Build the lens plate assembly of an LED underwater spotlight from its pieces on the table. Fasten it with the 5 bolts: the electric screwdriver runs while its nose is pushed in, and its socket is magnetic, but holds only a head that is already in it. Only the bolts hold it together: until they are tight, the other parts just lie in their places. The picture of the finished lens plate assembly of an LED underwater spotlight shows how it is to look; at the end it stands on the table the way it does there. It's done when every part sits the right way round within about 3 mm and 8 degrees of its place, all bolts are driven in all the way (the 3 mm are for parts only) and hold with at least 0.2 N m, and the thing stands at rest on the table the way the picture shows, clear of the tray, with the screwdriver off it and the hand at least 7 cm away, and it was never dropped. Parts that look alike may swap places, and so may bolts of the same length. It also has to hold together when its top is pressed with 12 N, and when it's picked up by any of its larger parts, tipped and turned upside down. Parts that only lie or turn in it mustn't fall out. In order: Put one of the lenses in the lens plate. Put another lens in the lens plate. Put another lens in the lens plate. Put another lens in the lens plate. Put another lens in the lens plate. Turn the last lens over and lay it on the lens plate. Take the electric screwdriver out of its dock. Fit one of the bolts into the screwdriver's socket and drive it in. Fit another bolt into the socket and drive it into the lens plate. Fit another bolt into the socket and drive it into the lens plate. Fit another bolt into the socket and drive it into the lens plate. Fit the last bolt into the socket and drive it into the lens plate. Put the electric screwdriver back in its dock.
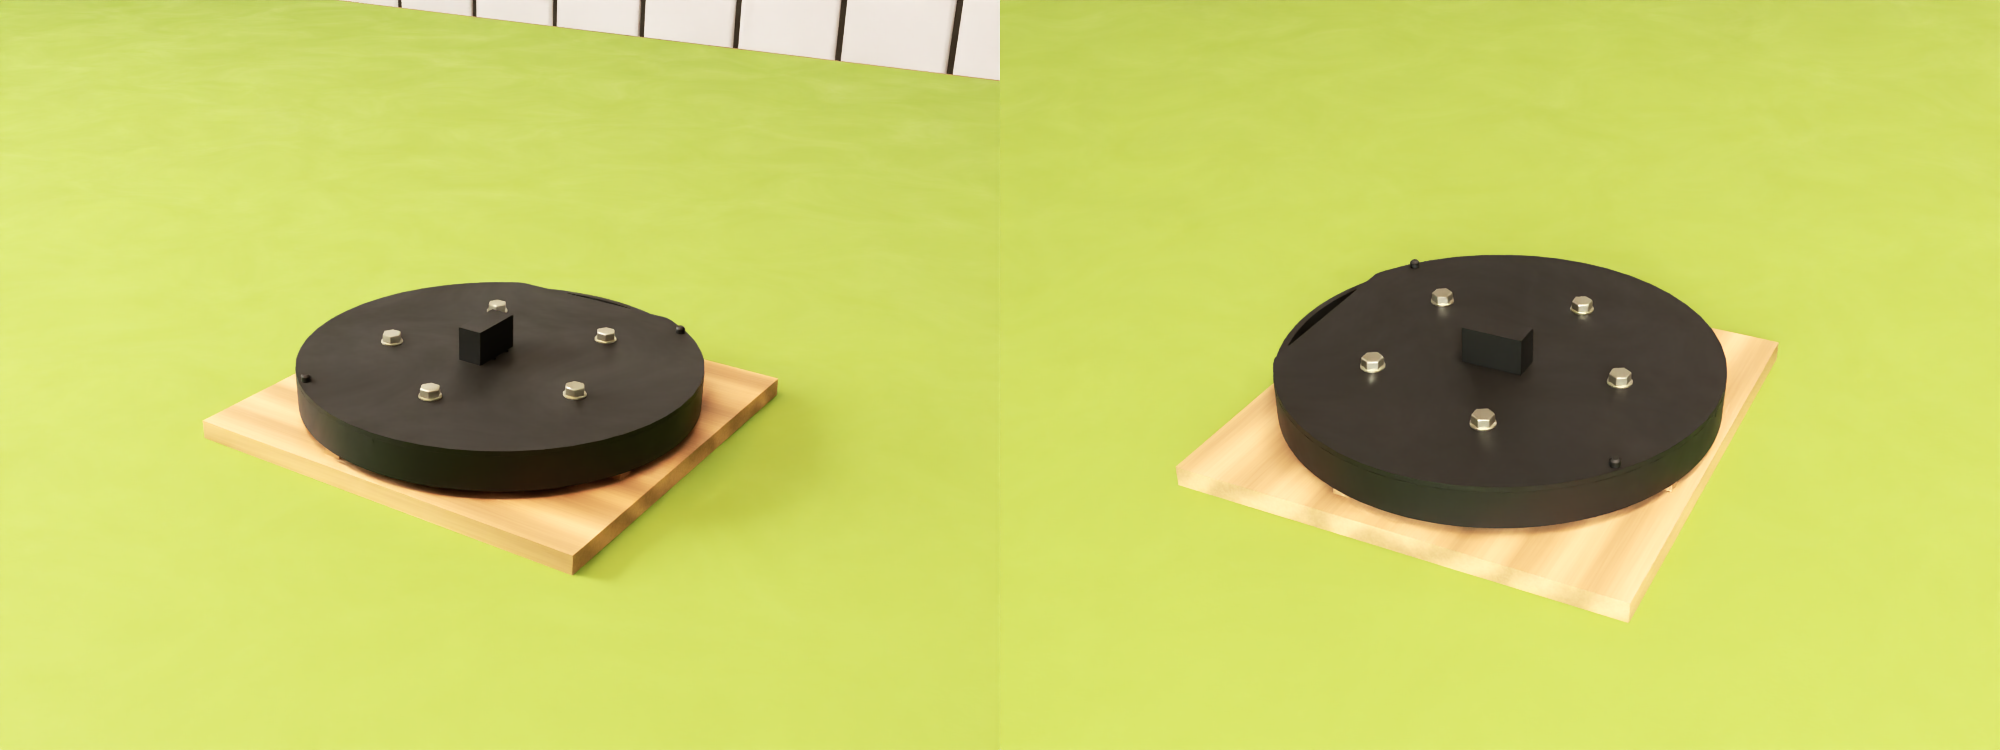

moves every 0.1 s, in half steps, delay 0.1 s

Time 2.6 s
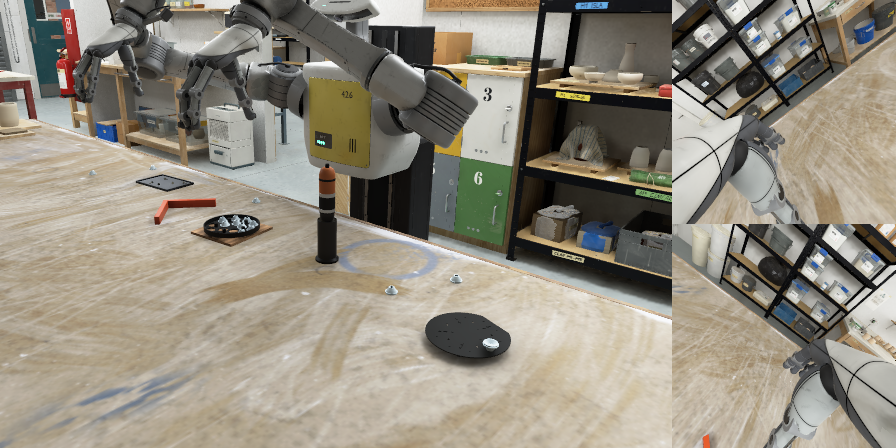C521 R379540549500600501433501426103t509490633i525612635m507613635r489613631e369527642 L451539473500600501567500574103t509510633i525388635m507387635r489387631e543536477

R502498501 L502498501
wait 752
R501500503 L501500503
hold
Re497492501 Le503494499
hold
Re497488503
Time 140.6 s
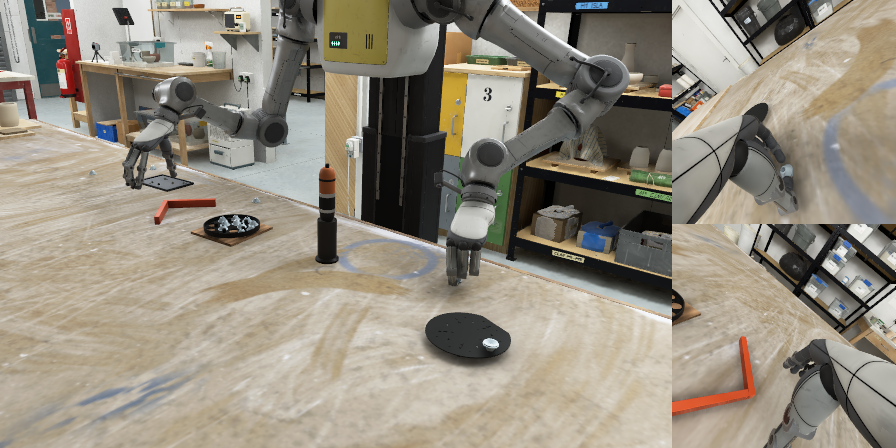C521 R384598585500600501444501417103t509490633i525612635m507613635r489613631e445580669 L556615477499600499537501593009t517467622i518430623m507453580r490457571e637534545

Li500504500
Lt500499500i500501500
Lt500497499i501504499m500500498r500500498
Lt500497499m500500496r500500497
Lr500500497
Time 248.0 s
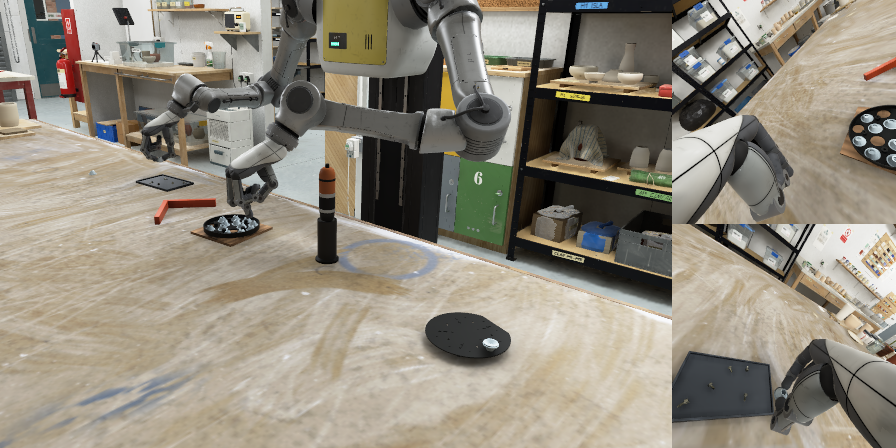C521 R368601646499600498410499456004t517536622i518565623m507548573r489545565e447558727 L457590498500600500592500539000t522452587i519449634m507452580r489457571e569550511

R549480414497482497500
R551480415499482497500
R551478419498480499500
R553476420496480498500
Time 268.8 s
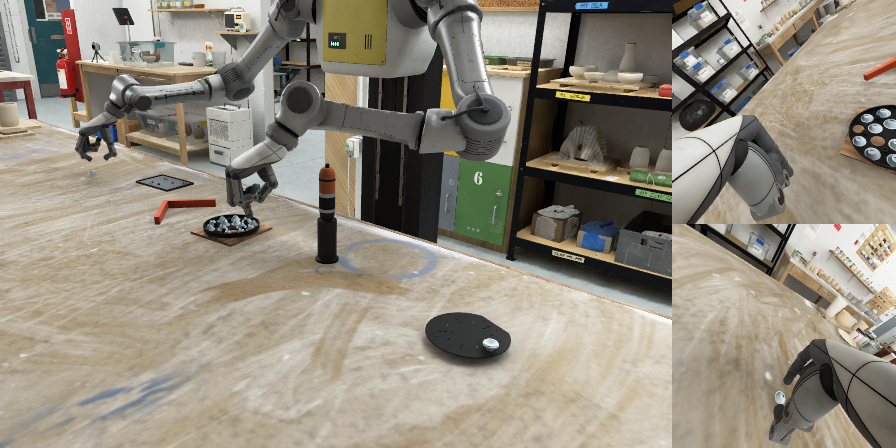C521 R315605656499600500407499463018t516527622i518575623m506547580r489544571e415550710 L457590498500600500592500539000t522452587i519449634m507452580r489457571e569550511

R494516504
R497508501
hold
hold
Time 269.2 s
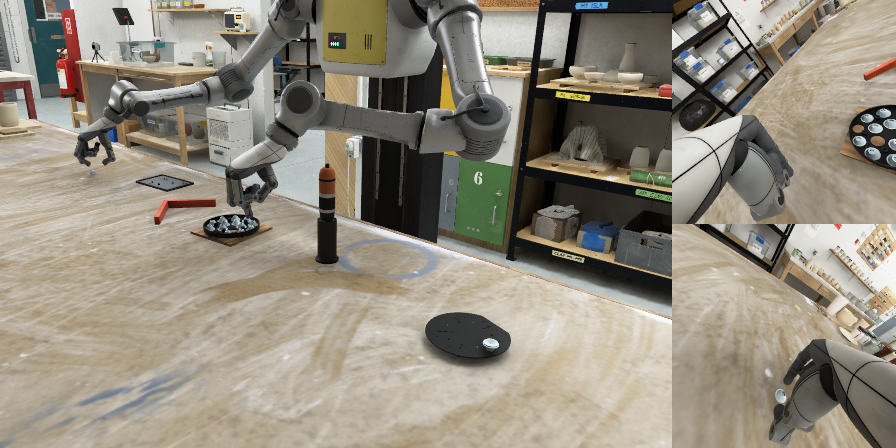C521 R314608656499600500407499463018t516527622i518575623m506547580r489544571e415551709 L457590498500600500592500539000t522452587i519449634m507452580r489457571e569550511

hold
hold
R502498501
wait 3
R502498501
R497502501
R493508501
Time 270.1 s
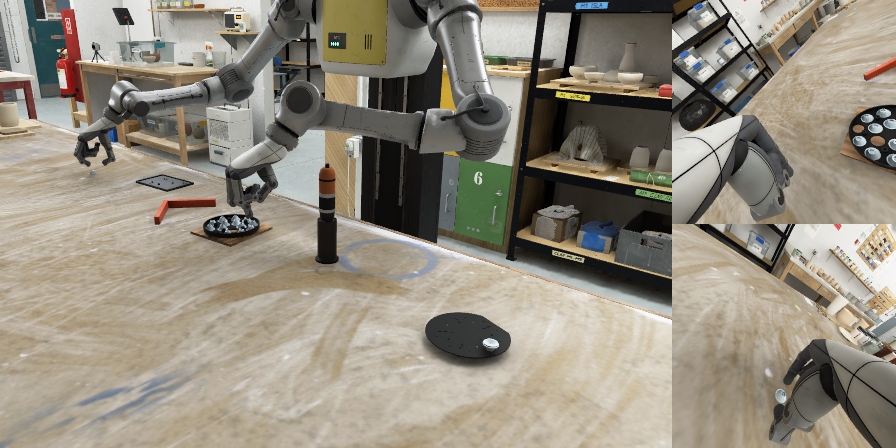C521 R314608656499600500407499463018t516527622i518575623m506547580r489544571e414551709 L457590498500600500592500539000t522452587i519449634m507452580r489457571e569550511

R488512502
R488516504
R487516505
R488516504
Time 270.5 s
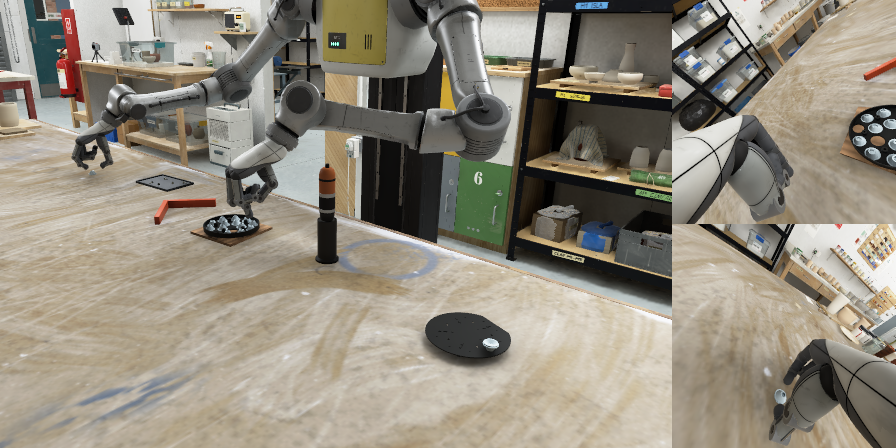C521 R311611657499600500407499463018t516527622i518575623m506547580r489544571e413551706 L457590498500600500592500539000t522452587i519449634m507452580r489457571e569550511

R492514503
R497512501
R502508501
R502506501
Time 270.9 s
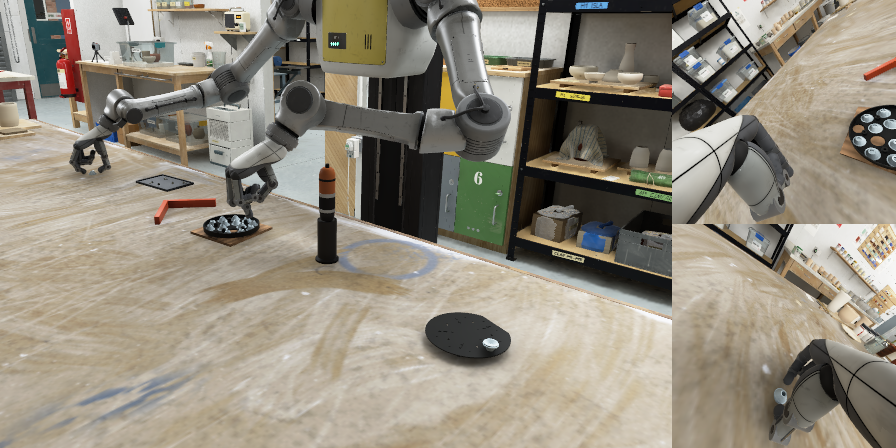C521 R309615657499600500407499463018t516527622i518575623m506547580r489544571e412552704 L457590498500600500592500539000t522452587i519449634m507452580r489457571e569550511

hold
Rt500501500
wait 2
Ri499500501
Rt501503500i500497500
Rt501507500i500494500
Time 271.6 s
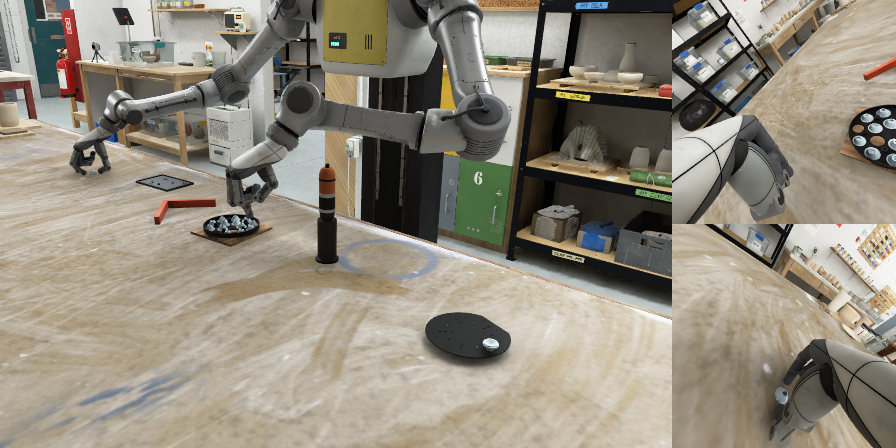C521 R309615657498600500407499463018t516527622i517574623m506547580r489544571e412552704 L457590498500600500592500539000t522452587i519449634m507452580r489457571e569550511

Rt502509500i501495500
Rt501504500
Rt501504500i501496500
Rt499498500i500496500
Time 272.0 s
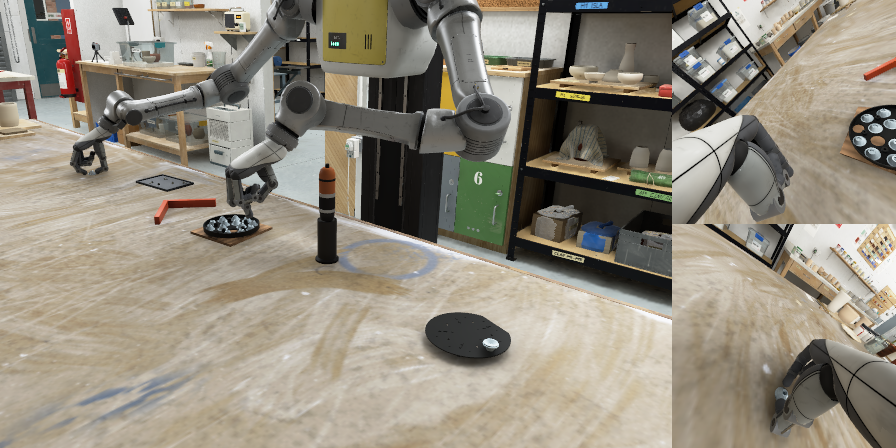C521 R309615657498600500407498463008t517534622i518570623m506547580r489544571e412552703 L457590498500600500592500539000t522452587i519449634m507452580r489457571e569550511

Ri500496500
Ri500496500
Rt500503500i500498500m500500499
Rt500506499i500497499m500500497r500500497
